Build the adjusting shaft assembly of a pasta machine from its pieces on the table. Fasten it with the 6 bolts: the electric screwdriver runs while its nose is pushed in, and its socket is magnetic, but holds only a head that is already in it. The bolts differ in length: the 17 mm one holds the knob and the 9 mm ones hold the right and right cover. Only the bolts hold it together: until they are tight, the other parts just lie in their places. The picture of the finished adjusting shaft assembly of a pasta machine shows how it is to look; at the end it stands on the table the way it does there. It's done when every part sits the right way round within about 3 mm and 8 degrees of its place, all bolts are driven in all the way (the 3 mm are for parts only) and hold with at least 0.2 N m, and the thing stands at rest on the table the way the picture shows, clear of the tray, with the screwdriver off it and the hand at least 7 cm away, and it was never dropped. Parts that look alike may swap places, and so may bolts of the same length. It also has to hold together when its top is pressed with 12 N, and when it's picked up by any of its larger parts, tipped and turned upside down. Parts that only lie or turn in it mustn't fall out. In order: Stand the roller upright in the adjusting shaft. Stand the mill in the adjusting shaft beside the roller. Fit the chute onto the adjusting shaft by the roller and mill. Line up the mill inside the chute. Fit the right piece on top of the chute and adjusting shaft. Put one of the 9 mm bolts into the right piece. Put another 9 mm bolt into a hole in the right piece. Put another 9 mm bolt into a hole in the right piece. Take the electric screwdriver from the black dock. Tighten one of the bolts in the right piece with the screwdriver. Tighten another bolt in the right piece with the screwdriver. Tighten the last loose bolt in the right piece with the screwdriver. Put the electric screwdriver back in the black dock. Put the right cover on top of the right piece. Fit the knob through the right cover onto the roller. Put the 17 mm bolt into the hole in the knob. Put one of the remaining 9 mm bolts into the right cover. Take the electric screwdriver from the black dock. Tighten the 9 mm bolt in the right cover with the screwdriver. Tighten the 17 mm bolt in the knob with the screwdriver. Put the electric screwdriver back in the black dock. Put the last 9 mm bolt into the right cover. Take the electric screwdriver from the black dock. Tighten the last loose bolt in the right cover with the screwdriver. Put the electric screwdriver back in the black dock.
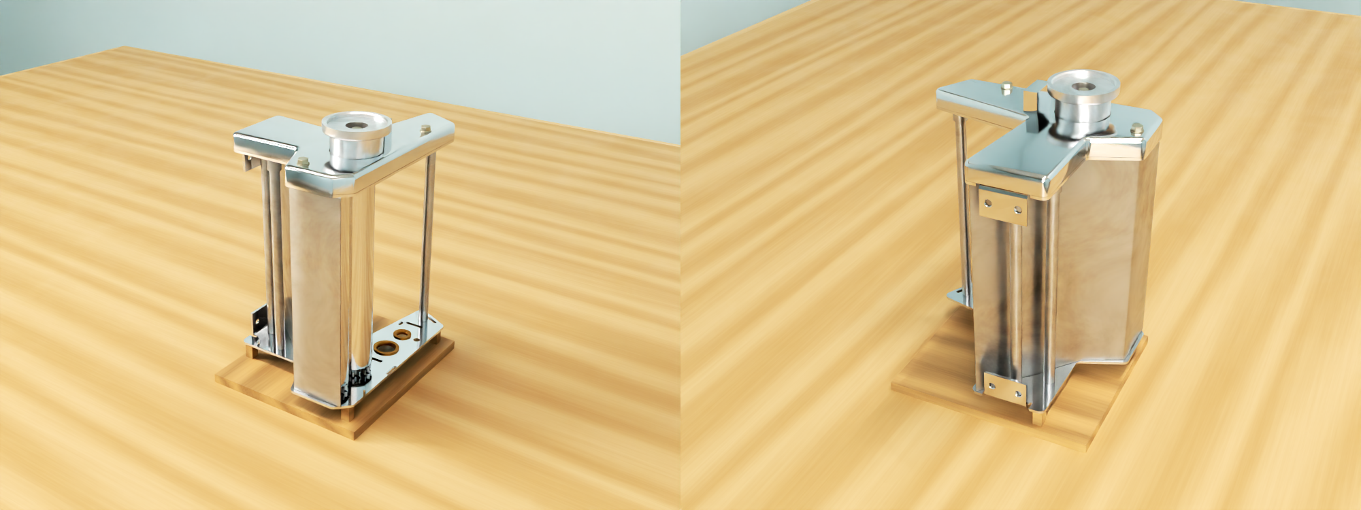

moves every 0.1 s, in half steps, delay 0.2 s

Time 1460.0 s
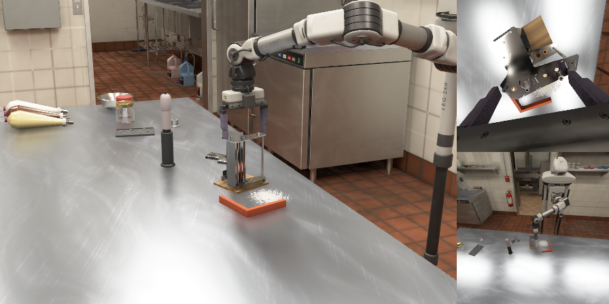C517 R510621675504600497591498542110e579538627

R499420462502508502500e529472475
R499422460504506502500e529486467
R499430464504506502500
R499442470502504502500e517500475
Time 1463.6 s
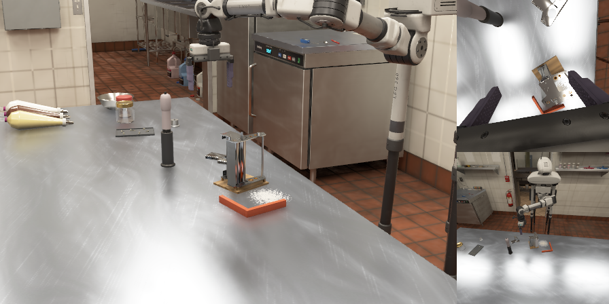C517 R484593705500600500594500535110e563531658

B508456501
B508455500
B509455500
B509455500
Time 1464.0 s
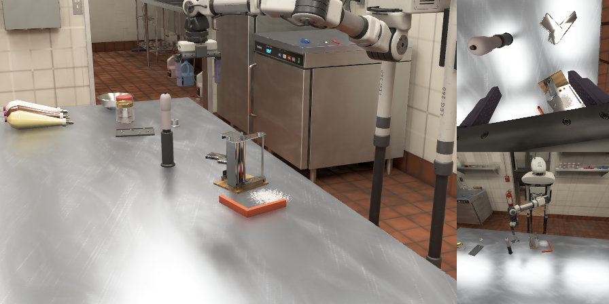C517 R475594721500600500594500535110e554531674

B509454500
B508453500
B508453500
B509454500
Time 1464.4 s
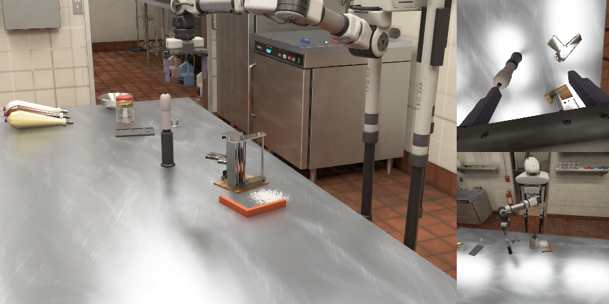C517 R464593738500600500594500535110e543531691

B509454500
B509454500
B508454500
B508455500
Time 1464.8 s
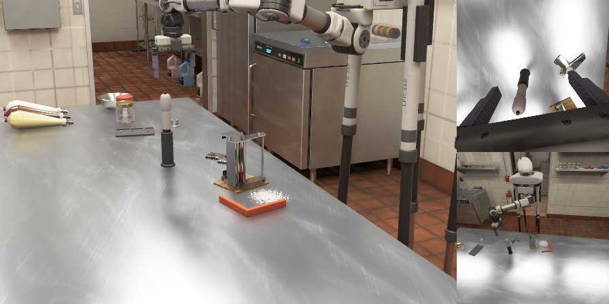C517 R453594755500600500594500535110e533531708

B508455500
B509456500
B508457500
B508458500
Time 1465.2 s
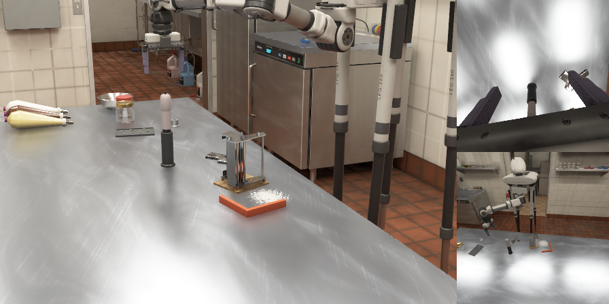C517 R443593773500600500594500535110e522531725

B508459500
B507460500
B507462500
B507463501
